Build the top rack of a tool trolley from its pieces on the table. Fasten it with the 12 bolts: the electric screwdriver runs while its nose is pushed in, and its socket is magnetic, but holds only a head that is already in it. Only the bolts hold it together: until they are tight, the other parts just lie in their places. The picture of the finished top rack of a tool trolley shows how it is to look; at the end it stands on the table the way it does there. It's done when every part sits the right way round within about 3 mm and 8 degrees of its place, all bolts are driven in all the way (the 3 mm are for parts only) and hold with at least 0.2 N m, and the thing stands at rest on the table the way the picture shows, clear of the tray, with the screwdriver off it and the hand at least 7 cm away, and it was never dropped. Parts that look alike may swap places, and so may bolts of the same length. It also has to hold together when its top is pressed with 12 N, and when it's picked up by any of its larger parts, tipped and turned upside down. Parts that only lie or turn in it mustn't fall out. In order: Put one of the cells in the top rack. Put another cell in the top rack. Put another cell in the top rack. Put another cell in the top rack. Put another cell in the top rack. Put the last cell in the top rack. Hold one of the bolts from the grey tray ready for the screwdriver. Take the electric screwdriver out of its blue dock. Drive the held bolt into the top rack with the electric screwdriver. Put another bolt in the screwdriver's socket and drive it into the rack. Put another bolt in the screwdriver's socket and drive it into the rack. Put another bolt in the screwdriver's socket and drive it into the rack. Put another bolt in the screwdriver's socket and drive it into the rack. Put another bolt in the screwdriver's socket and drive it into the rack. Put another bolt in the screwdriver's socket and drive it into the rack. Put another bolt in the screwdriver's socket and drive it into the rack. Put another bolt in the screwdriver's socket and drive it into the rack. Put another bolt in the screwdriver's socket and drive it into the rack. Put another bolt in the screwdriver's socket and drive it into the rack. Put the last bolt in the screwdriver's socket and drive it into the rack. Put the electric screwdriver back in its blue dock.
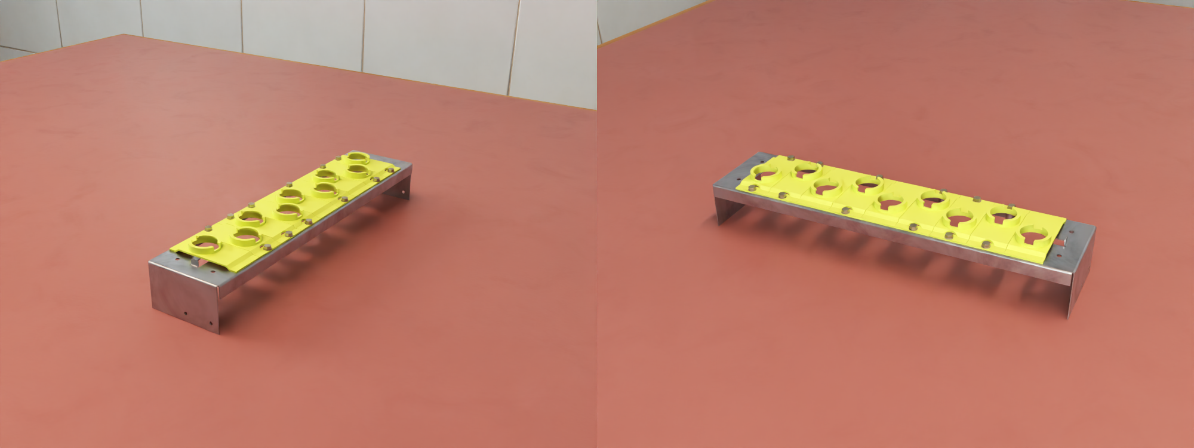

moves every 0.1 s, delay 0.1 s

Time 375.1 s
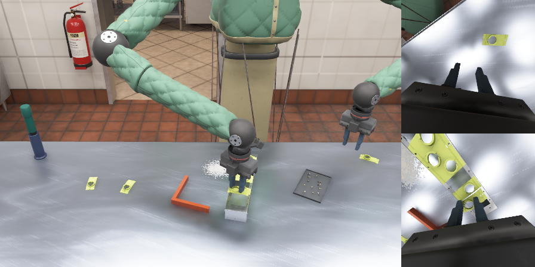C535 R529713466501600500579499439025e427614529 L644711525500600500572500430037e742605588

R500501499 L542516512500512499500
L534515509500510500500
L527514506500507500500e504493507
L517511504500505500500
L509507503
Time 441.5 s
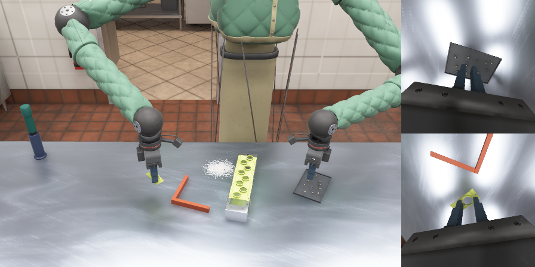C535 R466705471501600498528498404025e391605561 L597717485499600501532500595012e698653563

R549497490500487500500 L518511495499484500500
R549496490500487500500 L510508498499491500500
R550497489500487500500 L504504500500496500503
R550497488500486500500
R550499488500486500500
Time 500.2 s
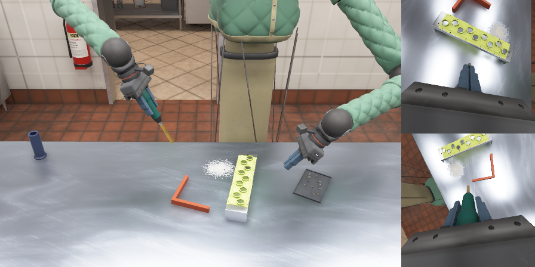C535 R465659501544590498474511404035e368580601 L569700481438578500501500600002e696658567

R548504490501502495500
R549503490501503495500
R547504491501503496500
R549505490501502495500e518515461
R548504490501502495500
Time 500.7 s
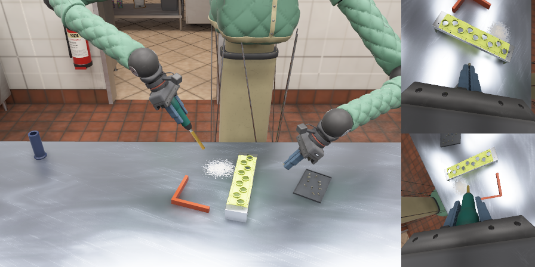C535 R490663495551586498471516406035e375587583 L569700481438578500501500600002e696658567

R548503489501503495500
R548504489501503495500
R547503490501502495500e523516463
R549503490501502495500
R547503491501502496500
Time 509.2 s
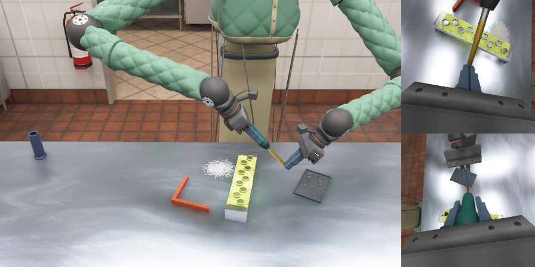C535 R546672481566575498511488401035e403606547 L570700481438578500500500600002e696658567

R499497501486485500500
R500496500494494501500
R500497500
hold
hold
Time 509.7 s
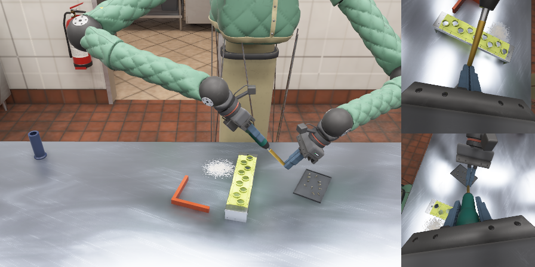C535 R545672481566575499530472409035e403607547 L569699481438578500500500600001e696658567

hold
hold
hold
hold
hold
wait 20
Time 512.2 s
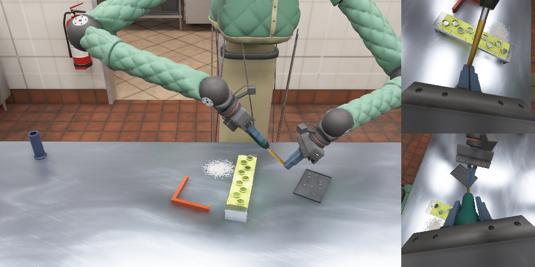C535 R545672481566575499530472409035e403607547 L569700481438578500500500600001e696658567

hold
hold
hold
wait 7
L500499501500500500514
L500499501500500500508
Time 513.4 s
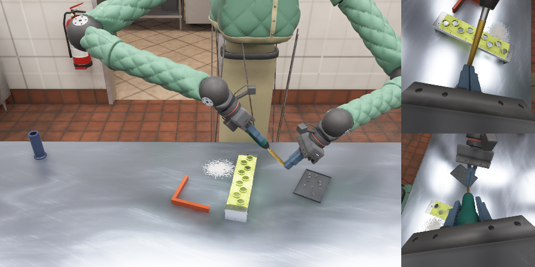C535 R545672481566575499530472409035e403607547 L569700481438578500500500600002e696658567

hold
hold
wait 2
R500497502 L502498501
R499496502 L503497501
R497494501 L506496502
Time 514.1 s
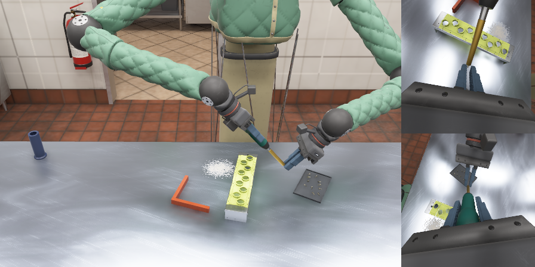C535 R545671481566575498530471409035e402607547 L570700481438578500500500600009e697658567

R496493499501501502500 L509497504500501500500
R495493496502503505500 L513500506498503499500
R494493492503505510500e510486484 L515504507494508499500
R494494488504506513500 L515507507489514498500
R495495485505508516500 L512508507485520497500
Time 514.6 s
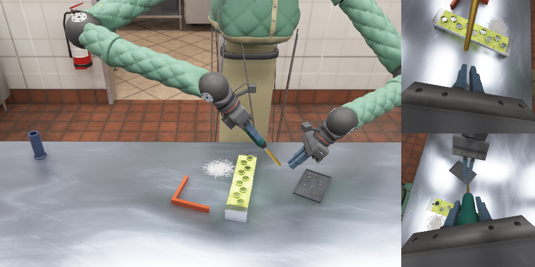C535 R542670479561579498528476407035e403603545 L574700483439579501506504600009e700656569

R495498484506509517500 L509507506481525496500
R496497483505510518500 L507505505479529496500
R496499484504510518500 L505504504479532495500
R496501485503510518500 L505503503479532495500
R497505485503510518500e533487471 L505503504480532495500
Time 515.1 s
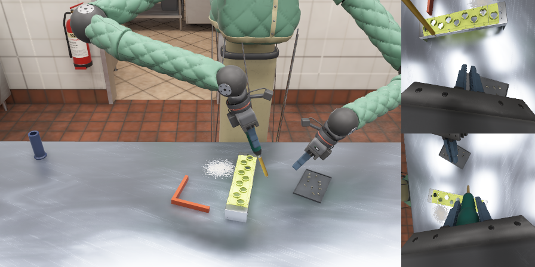C535 R540669470531595498516493402035e415593531 L579704485445584501554535577009e704651568

R498508485502511518500 L506503504480533495500e501489488
R498510487502510516500 L505503503481533495500
R498511490501508513500 L505503504481533496500
R498510493500505510500 L504503505482534496500
R498506496500503506500 L504503505482534495500
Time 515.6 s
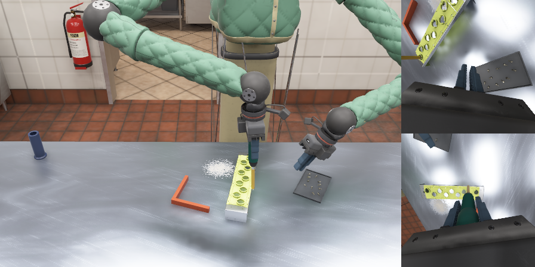C535 R538675463504600499501499400035e428589521 L582707487453588501587546518009e707646565

R498502499 L504503503483534495500
L504504503484535495500e498489486
L505503503484535495500
R499498501 L505502503485535495500
L505503504485536495500
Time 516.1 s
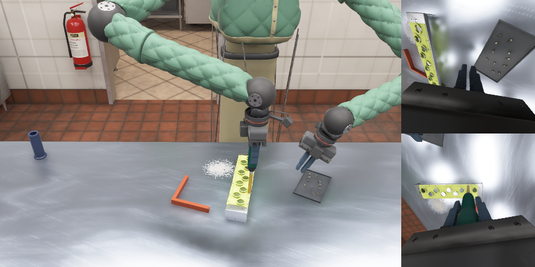C535 R538677462500600499499499400035e430589520 L584709488460592500583537459009e708641561

L504503504486536495500
L505503504486536495500
L504503503487536495500
L504503503488537495500e496489485
L504503503489537495500
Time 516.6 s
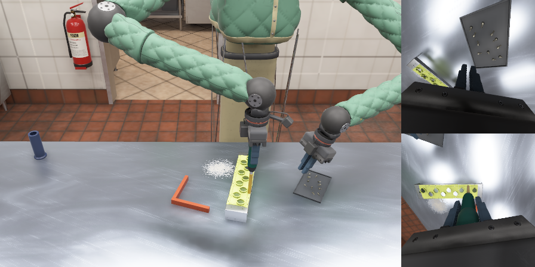C535 R538677462500600499499499400035e430589520 L587711489469595500536511407009e709635556

L505502503489537495500
L505503504490536495500
L505502504490537495500
L504503505491537495500
L504503503492538495500e493488485
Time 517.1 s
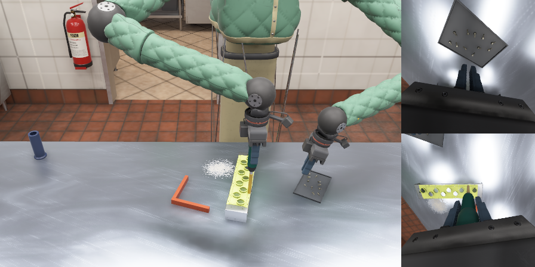C535 R538677462500600499499499400035e430589520 L590714491478597499471493404009e709629551

L504503503493537495500
L504503502493538495505
L504504504493538495500
L504504503494538495500
L505504504495538495497
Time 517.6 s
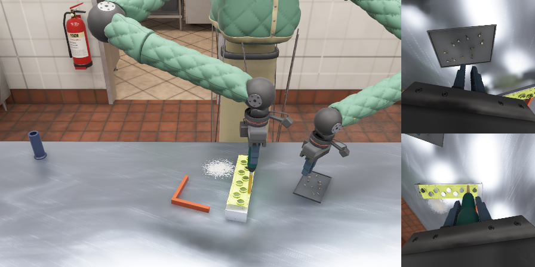C535 R538677462500600499499499400035e430589520 L592716492486599499418487445014e707623546

L504503503496538495500
L504503503497538495500e490489484
L503503503497538495500
L503504503498537495500
L503506504498535496500
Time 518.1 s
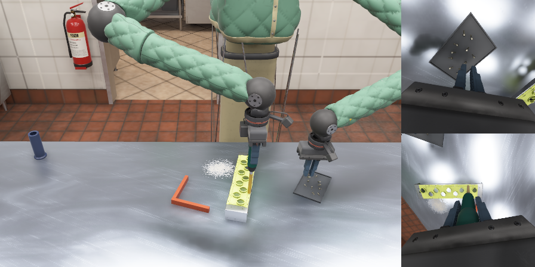C535 R538677462500600499499499400035e430589520 L594719493494600499401494510011e704618540

L504505502499528496500
L503505503500521497500
L501503502500513498500
L500502502500506499500
L500500502500502500500
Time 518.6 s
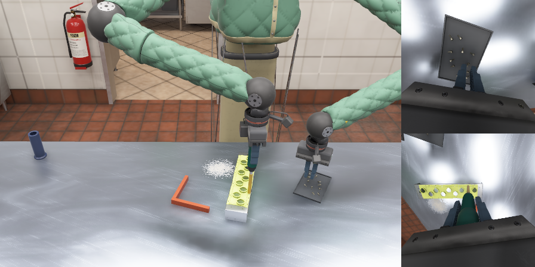C535 R538677462500600499499499400035e430589520 L595722493499600499412500548011e702616537

hold
hold
hold
hold
hold
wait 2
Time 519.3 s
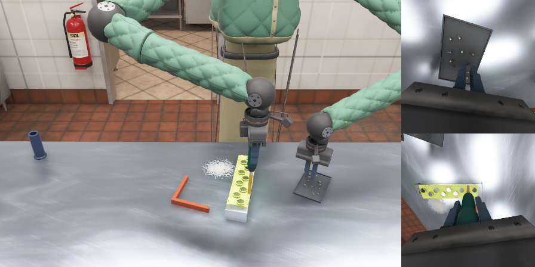C535 R538677462500600499499499400035e430589520 L595722494499600500412499548011e703616537

hold
hold
hold
hold
hold
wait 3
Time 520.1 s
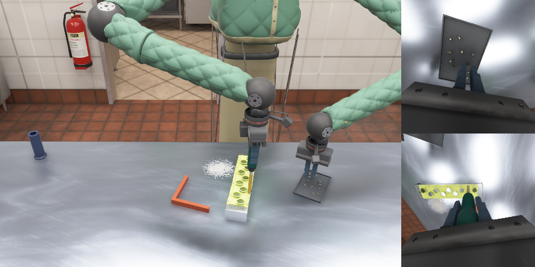C535 R538677462500600499499499400035e430589520 L595722494499600500412499548011e703616537

hold
hold
hold
hold
hold
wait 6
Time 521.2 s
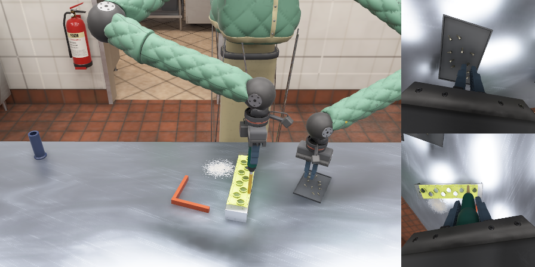C535 R538677462500600499499499400035e430589520 L595722494499600500412499548011e703616537

hold
hold
hold
hold
hold
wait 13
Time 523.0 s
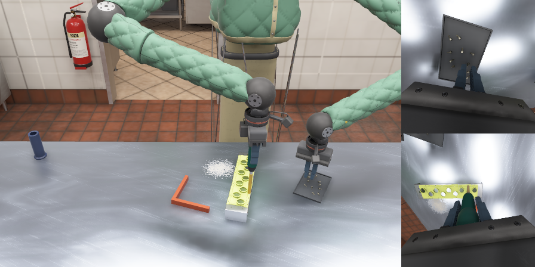C535 R538677462500600499499499400035e430589520 L596722494499600500412499548011e703616537

hold
hold
hold
hold
hold
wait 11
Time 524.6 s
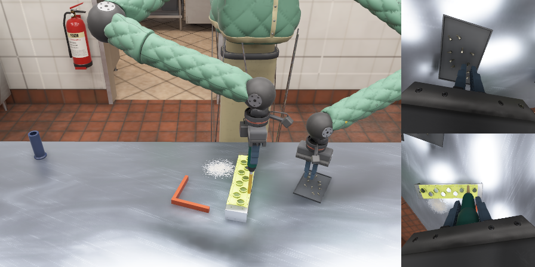C535 R538677462500600499499499400035e430589520 L595722494499600500412499548011e703616537

hold
hold
hold
hold
hold
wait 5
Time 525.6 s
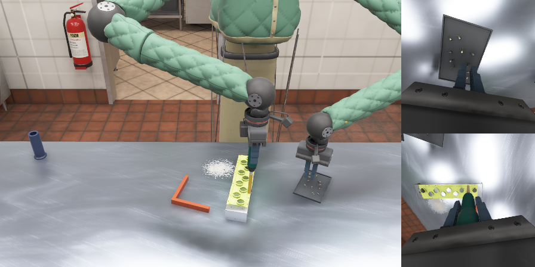C535 R538677462500600499499499400035e430589520 L596722494499600500412499548011e703616537

hold
hold
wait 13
R500498501 L500500501
R499501501 L500501501
R499503501 L500503501
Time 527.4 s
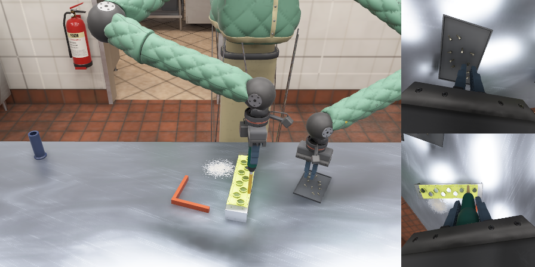C535 R538677462500600499499499400035e430589520 L596722494499600500412499548011e702616538

R499505502 L500505501
R500504502 L500507501
R499504501 L500506500
R499502500 L500504500
L500502500
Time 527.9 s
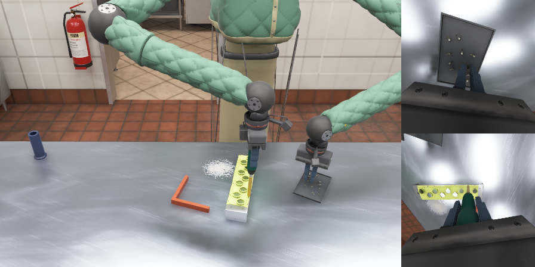C535 R538680462500600499499499400035e430591520 L596726493499600500412499548011e702618538

R500500501 L499501501500500500497
R501499502 L499499501500500500504
R502499503
R501499504
hold
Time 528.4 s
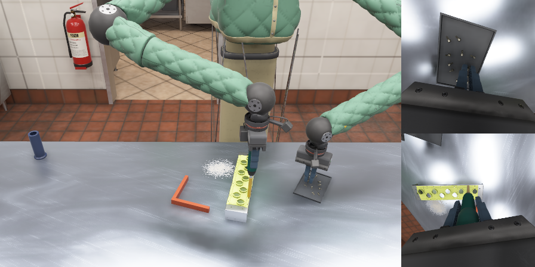C535 R538681462500600499499499400035e430591520 L596726493499600500412499548007e701618538

R498499502
R497499501
R498499501500500500500
R499499500
R501498500
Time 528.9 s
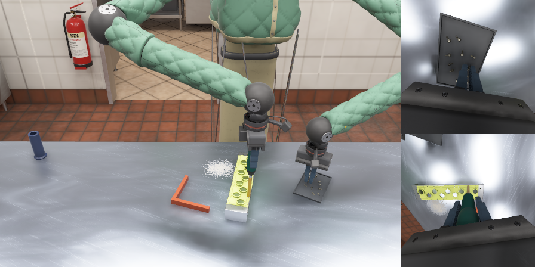C535 R538681462501600499499499400035e430591520 L596726493499600500412499548007e701618538

hold
hold
R500498502
hold
hold
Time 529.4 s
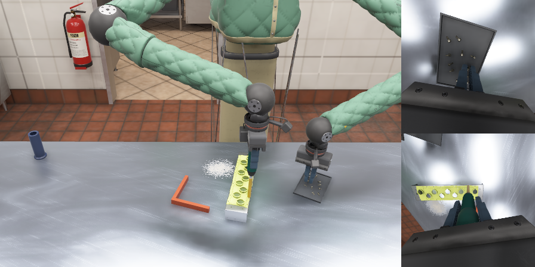C535 R538681462501600499499499400035e430591520 L596726493499600500412499548007e701618538

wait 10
R499499500 L499499501
R498500500 L498498500
R499500501 L497498498
R500499501 L497498496
R501499501 L497499497
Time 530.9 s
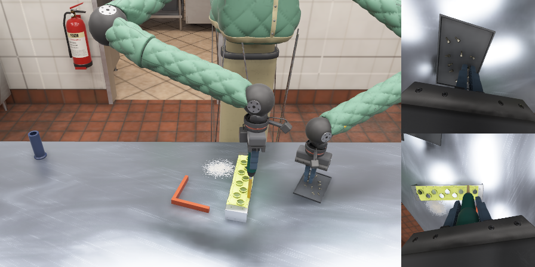C535 R538682462501600499499499400035e430592520 L595726493499600500412499548007e701618537

L499499498500500500514
R500499502 L499500499500500500504
R499499503 L500499500
hold
R498499502
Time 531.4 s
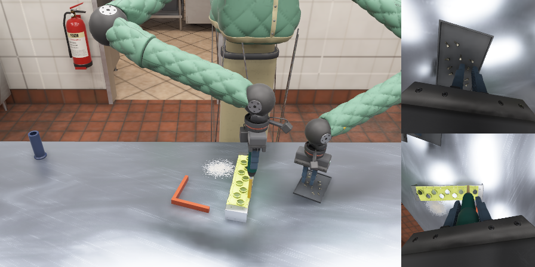C535 R538682462501600498499498400035e430592520 L594726491499600500412499548011e700618537

R499500501
R499500500
hold
R500500501
hold
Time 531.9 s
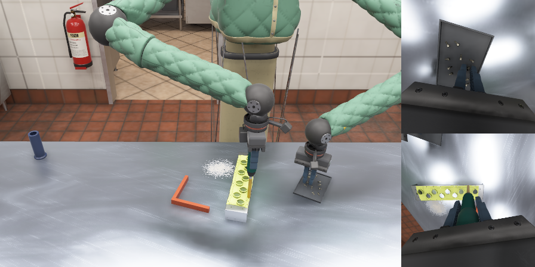C535 R538682462501600499499499400035e430592520 L594726491499600500412499548011e700618537

hold
hold
hold
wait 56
R499499500 L500499503
R498499500 L501499504
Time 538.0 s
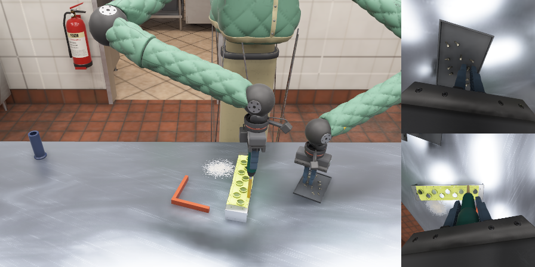C535 R538682462500600499499499400035e430592520 L594726491499600500412499548011e700618537

R499499500 L502499505500501500500
L503499505
R501499501 L502499505500501500500
R501498501 L501500503500501500489
R500498502 L500500502
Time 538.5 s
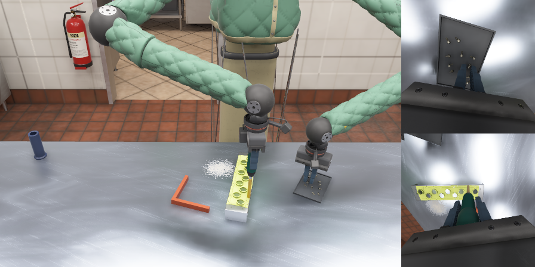C535 R538682462501600499499499400035e430592520 L596726493499600500413499549011e701618537

hold
hold
R499498501
hold
R499498500
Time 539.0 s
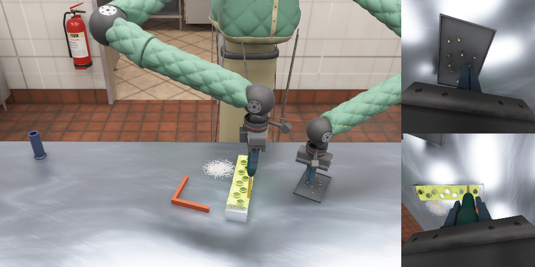C535 R538682462501600499499499400035e430592520 L596726493499600500413499550002e701618538

R500498500
hold
hold
R500498501
hold
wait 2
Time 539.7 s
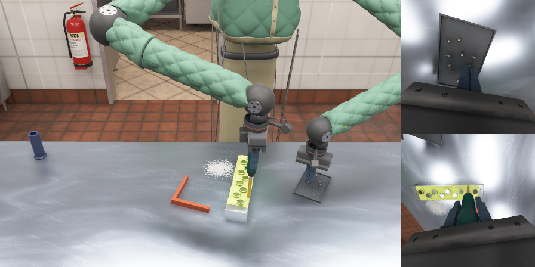C535 R538682462500600499499499400035e430592520 L596726493499600500413499550002e701618538

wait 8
R500499501 L499499501e494499495
L499497501
R500500501 L498494501500498500500
L497489500500495500500
L496486499500489501500
L496485499500481502500
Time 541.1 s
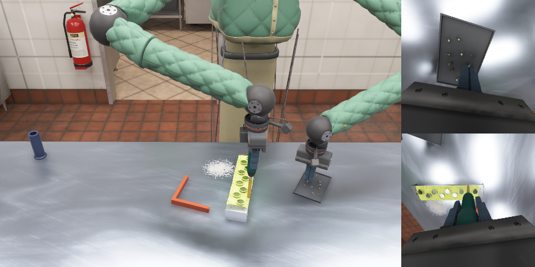C535 R538682462500600499499499400035e431592520 L595724493498600500411499546002e702616537

L496487499501472503500
L495489499501466504500
L494492499502463505500
L494493498502462505500
L494493498503462504500
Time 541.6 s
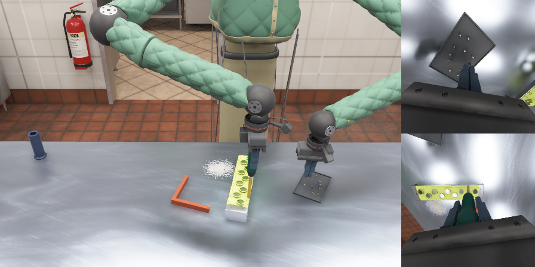C535 R538682462500600499499499400035e431592520 L593719492492600500401492493002e705621542

L493492498504461504500e499511505
L493493499505462505500
L493492498505462505500
L493493499506462505500
L493492498507462504500
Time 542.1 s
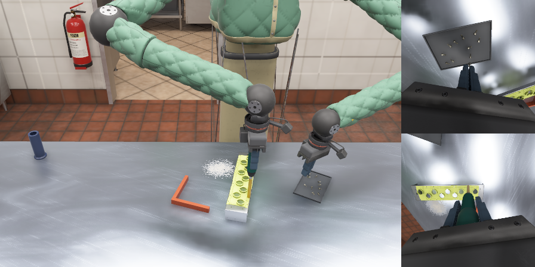C535 R538682462500600499499499400035e431592520 L590715491484599500429488430002e706626547

L494494499507462504500
L493493498508462504500e497511505
L493494498508463505500
L492493497509462505500
L492494499510462505500
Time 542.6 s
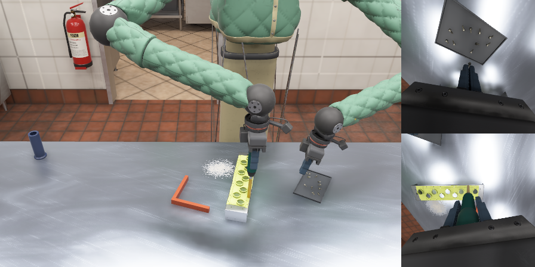C535 R538682462500600499499499400035e431592520 L587713489476597500489497401002e707632552

L493493498511464505500
L493494498511464504500
L492494497512463504500e494512503
L492494497512464504500
L492493497513464505500
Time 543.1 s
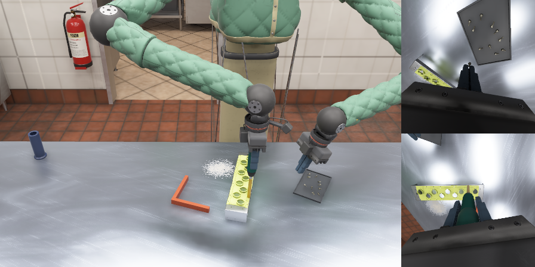C535 R538682462500600499499499400035e431592520 L583710488468595501552518416002e706638555

L492493498513464505500
L491493498514464505500
L491494498515464505500
L492494498516465505500e492511503
L493493497516465505500
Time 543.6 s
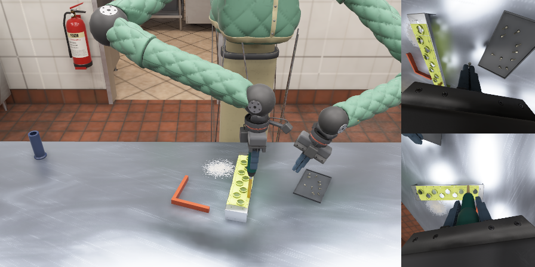C535 R538682462500600499499499400035e431592520 L579707486459591501587540470002e704645560

L493493497517465504500
L493494498518465504500
L493494498518466505500
L493494499518467505500
L493493498519466505500
